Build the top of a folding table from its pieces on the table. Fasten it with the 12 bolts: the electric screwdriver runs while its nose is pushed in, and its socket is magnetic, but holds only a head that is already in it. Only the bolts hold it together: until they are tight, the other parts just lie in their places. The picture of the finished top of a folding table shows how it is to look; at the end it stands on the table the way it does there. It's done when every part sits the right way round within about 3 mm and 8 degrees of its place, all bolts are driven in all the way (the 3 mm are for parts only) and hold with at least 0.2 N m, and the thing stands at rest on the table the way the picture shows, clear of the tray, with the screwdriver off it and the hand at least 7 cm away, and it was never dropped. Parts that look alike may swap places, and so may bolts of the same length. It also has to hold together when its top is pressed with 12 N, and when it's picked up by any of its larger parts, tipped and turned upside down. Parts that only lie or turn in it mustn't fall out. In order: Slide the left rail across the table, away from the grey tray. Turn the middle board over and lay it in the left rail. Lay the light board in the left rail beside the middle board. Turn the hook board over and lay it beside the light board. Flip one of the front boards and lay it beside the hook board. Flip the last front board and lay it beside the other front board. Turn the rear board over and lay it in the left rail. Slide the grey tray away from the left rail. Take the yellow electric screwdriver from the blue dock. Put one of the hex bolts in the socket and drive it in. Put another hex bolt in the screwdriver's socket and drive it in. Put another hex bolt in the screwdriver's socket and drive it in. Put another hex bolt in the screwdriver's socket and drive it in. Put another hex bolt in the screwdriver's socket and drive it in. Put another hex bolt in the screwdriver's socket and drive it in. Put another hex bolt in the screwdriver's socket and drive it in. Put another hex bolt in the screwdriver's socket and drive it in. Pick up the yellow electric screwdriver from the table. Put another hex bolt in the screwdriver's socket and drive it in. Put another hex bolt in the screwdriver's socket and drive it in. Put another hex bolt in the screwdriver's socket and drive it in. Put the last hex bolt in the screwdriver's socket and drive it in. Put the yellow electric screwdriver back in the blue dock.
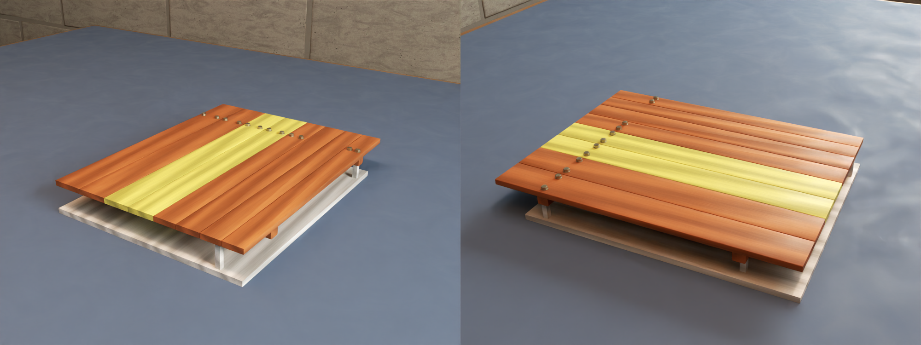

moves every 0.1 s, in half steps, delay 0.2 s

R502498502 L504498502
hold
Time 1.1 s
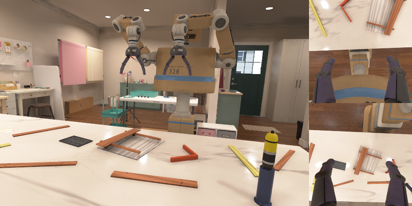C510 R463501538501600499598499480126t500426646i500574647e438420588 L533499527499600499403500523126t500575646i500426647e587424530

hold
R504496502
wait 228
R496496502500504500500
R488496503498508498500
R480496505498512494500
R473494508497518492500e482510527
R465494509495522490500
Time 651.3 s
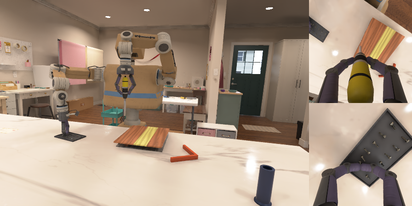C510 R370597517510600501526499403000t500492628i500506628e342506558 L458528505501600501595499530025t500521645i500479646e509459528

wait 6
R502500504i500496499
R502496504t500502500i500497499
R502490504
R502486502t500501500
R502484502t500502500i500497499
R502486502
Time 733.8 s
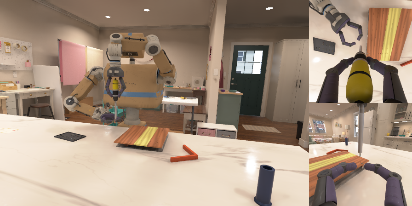C510 R444574510551503414414498449016t500483630i500516631e355560578 L444532501501600501599499486024t500520645i500480646e494462531

hold
hold
hold
hold
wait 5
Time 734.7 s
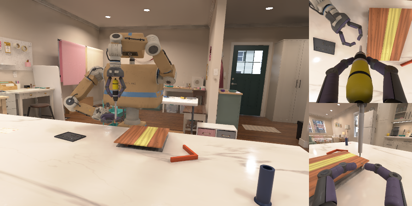C510 R444574510551503414414498449016t500483630i500516631e355560578 L444532501501600501599499486024t500520645i500480646e494462531

hold
hold
hold
hold
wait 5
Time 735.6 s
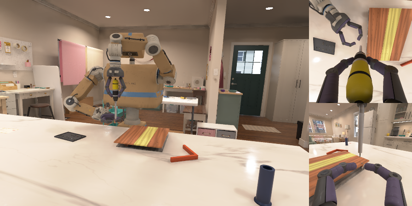C510 R444574510551503414414498449016t500483630i500516631e355560578 L444532501501600501599499486024t500520645i500480646e494462531

hold
hold
hold
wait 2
R502496502 L502494502
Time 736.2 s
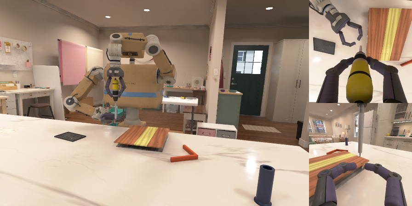C510 R444574510551503414414498449016t500483630i500516631e355560578 L444532501501600501599499486024t500520645i500480646e494462531

R502484502e501518542 L502484502
R502466502e510524583 L502466504e496480500
R500454502e521510593 L502452506e498466498
R500452502498500502500e530496584 L502450504e498458500
R500458502e536494574 L504458502e496462502
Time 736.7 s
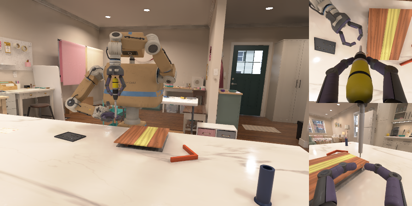C510 R445572510551503414414498449016t500483630i500516631e356563587 L444530501501600501599499486024t500520645i500480646e493460532

R500470502500500500500e541500565 L502470500
Re538510551
hold
hold
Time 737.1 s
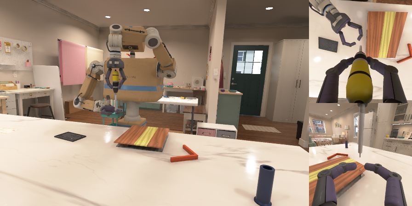C510 R444562510551503414414497449016t500483630i500516631e363563604 L444520502501600501599499486024t500520645i500480646e493452532

hold
hold
hold
hold
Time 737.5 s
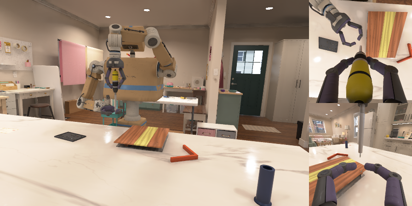C510 R444562510551503414414497449016t500483630i500516631e366564607 L444520501501600501599499486024t500520645i500480646e492452532

hold
hold
hold
L504496504t500478491
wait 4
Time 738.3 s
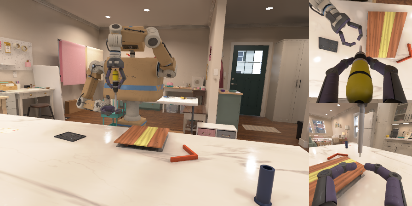C510 R444562510551503414414497449016t500483630i500516631e366564607 L444520502501600501599499486024t500521645i500480646e493451532

hold
R500494502 L502498502500504502500
R496486506500498500500 L502506502500514502500
R491472511500496500500t500492501i500508500 L502516500500530500500e504496502
R481452515498492500500t500485502i500515500 L500530498500550500500e504494504
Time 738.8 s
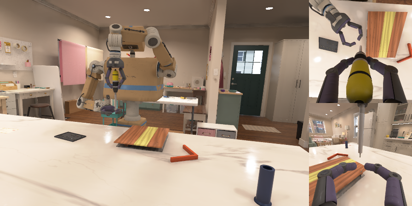C510 R444562510551503414414497449016t500483630i500516631e366564607 L444520501501600501599499485024t500521645i500480646e493451532

R474434522498490500500 L498538496500566500500
R466422527498486498500 L498540496502570502500
R464414529498486498500t500497500 L498536496502562502500
R468420526498486500500 L500524498500544502500
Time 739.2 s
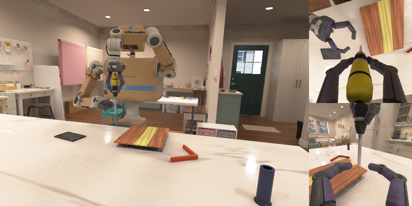C510 R440553513555502417417497445040t500471632i500527631e358561606 L442527501501600501588499453024t500520645i500480646e494451531

R474432522498488500500t500500499 L500512500500526502500
R481450515500492498500 L502502500500512500500
R489466511500494498500
R496482506t500500499
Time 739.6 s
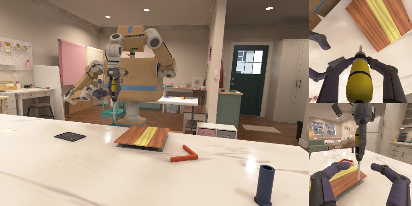C510 R433538518562501422422497438046t500468631i500531631e343551603 L441533502501600502568501426024t500521645i500480646e494453530

L504496504498498502500
hold
hold
L502496502
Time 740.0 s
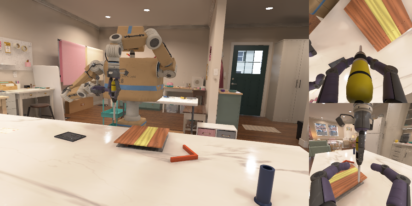C510 R431532520565501424424498435046t500468630i500531631e339547602 L441533502501600501566500424024t500521645i500480646e494453530

hold
hold
hold
hold
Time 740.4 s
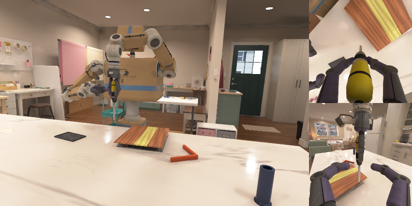C510 R431532520565501424424498435046t500468630i500531631e339547602 L441533502501600501566500425024t500521645i500480646e494453529

hold
hold
hold
hold
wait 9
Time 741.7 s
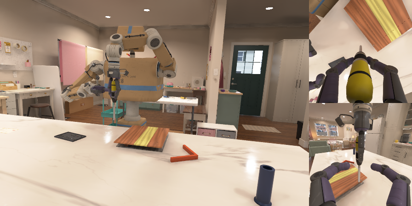C510 R431532520565501424424497435046t500468630i500531631e339547602 L441533502501600501566500425024t500521645i500480646e494453529

R506498500
R513498491
R525498480500500502500
R538498467
R545496459
R545496457500500502500
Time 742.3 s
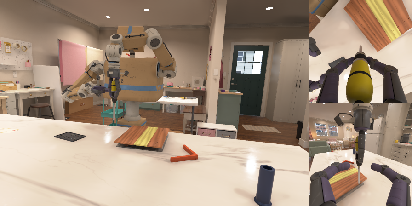C510 R432532519565501424424497435046t500468630i500531631e342549599 L441533502501600501566500425024t500520645i500480646e494453529

R541498459
R536498467
R528498474
R521498480
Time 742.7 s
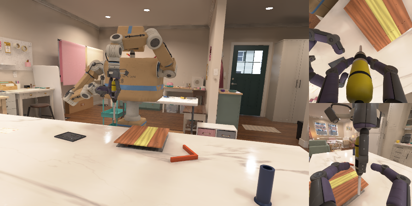C510 R442532508565502424424497435046t500468630i500531631e351552589 L441533501501600501566500425024t500520645i500480646e494453530

R515498487
R511498491
hold
R504496500
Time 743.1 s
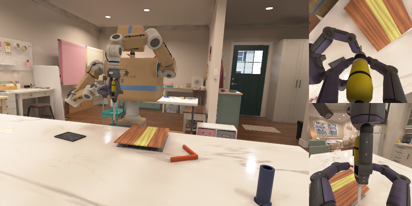C510 R446532504565502424424497435046t500468630i500531631e356553584 L441533501501600501566500425024t500520645i500480646e494453530

hold
hold
R502498502
hold
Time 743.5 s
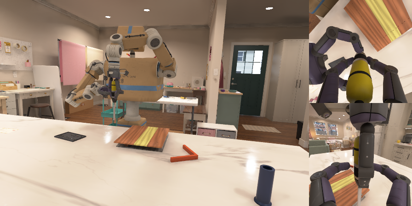C510 R447532503565502424424497435046t500468630i500531631e357553583 L441533501501600501566500425024t500520645i500480646e494453530

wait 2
Rt500503500i500495500
hold
Rt500504500i500495500
Rt500506500i500495500
Ri500495500
Rt500504500i500495500
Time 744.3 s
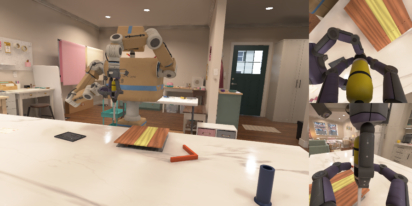C510 R447532503565502424424497435038t500472630i500526631e357553583 L441533501501600501566500425024t500520645i500480646e494453529

Rt500502500i500498500
Rt500502500i500500499
Rt500498500i500499499
Rt500503498i500490496
Rt500508496i500482492
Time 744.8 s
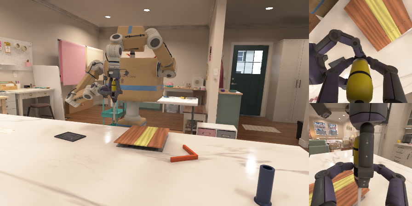C510 R447532503565502424424497435030t500477630i500524631e357553583 L441533501501600501566500425024t500520645i500480646e494453529

Rt500513493i500477487
Rt500512494i500479488
Rt500513494i500478488
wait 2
Lt500482493i500527488
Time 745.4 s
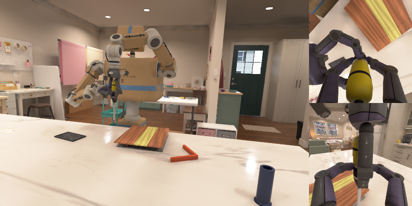C510 R447532503565502424424497435025t500478629i500520630e357552583 L441533502501600501566500425024t500520645i500480646e494453529

Lt500493498i500511497
Lt500501500i500499500
Lt500503500i500497500
L502498502t500504500i500496500
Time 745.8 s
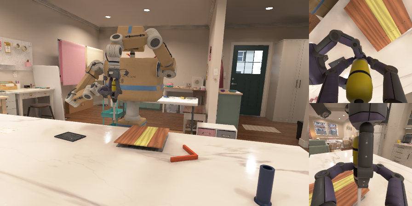C510 R447532503565502424424496435025t500478629i500520630e357552583 L441533502501600501566500425025t500521646i500479646e494453529

Rt500513493 Lt500509500i500491500
hold
Ri500479489
Li500498500
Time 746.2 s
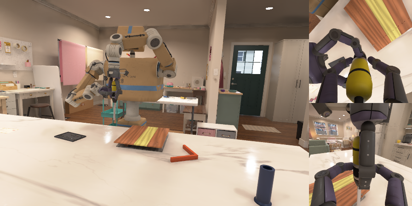C510 R447533503565502424424496435025t500478630i500520630e357553583 L441533501501600501566500425039t500528646i500473647e494453530

hold
hold
hold
hold
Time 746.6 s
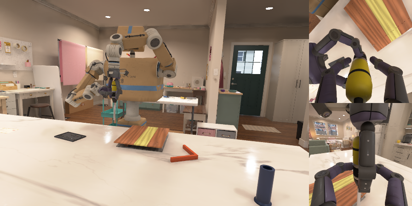C510 R447533503565502424424497435025t500478630i500520630e357553583 L441533501501600501566500425046t500532646i500469647e494453530

hold
hold
hold
hold
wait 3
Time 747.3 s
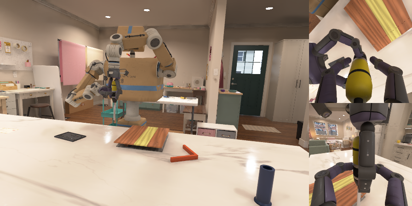C510 R447532503565502424424497435025t500478630i500520630e357553583 L441533501501600501566500425046t500532646i500469647e494453530

hold
hold
hold
hold
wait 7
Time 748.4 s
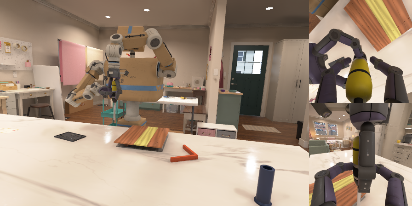C510 R447532503565502424424497435025t500478630i500520630e357553583 L441533501501600501566500425046t500532646i500469647e494453530

hold
hold
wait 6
L504498504
hold
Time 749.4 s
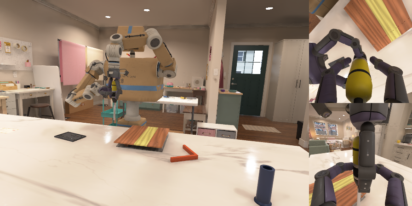C510 R447532503565502424424497435025t500478630i500520630e357553583 L441533501501600501566500425046t500532646i500469647e494453530

Ri500479490 L504498506
L504498506
L506500506498500500500
Ri500479489 L506500506
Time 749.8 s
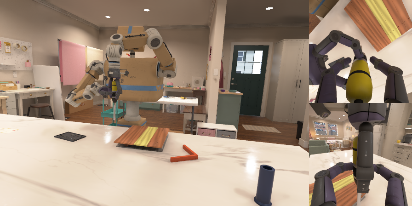C510 R447532503565502424424496435025t500478630i500520630e357553583 L442533502501600501566500425046t500532646i500469647e495453529

hold
hold
hold
hold
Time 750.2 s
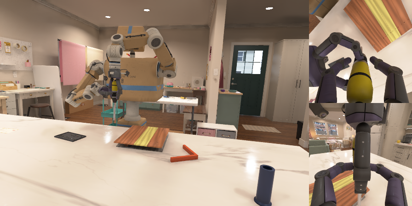C510 R447533503565502424424496435025t500478629i500520631e357553583 L442534502501600500566500425046t500532646i500469647e496453529

L502498504
hold
hold
hold
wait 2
